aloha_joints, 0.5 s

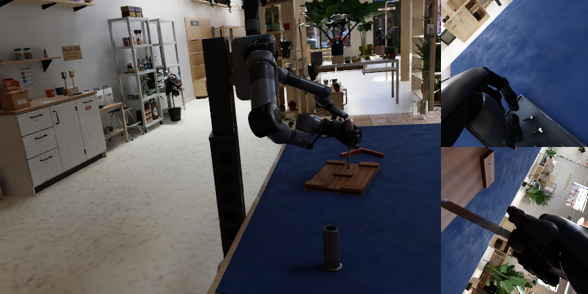R joints -5 54 -61 122 -60 -70 24, 417 -214 156, 63 -71 -32, 74 68 -5, 0, tips 66 96 78, 24 37 81, 6 31 72, -12 27 66. L joints 5 71 -29 78 103 -33 -45, 493 523 32, 0 0 -100, -91 41 -1, 0, tips 17 -37 107, 25 -56 108, 6 -44 75, -13 -40 67. Torso joints 727. Base. Camera 38 -1691 576, -10 96 -25, 99 7 -11
[0.089, 1.244, -0.498, 1.363, 1.801, -0.575, -0.787, 0.00, 0.017, -0.037, 0.107, 0.025, -0.056, 0.108, 0.006, -0.044, 0.075, -0.013, -0.040, 0.067, -0.088, 0.950, -1.070, 2.132, -1.039, -1.226, 0.421, 0.00, 0.066, 0.096, 0.078, 0.024, 0.037, 0.081, 0.006, 0.031, 0.072, -0.012, 0.027, 0.066, 0.727, 0.000, 0.000, 0.000]

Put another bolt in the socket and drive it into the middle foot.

[0.088, 1.244, -0.498, 1.365, 1.801, -0.574, -0.787, 0.00, 0.017, -0.036, 0.107, 0.024, -0.057, 0.108, 0.006, -0.044, 0.075, -0.013, -0.040, 0.067, -0.094, 0.956, -1.068, 2.145, -1.037, -1.228, 0.419, 0.00, 0.067, 0.095, 0.079, 0.024, 0.036, 0.075, 0.006, 0.034, 0.065, -0.012, 0.030, 0.060, 0.727, 0.000, 0.000, 0.000]
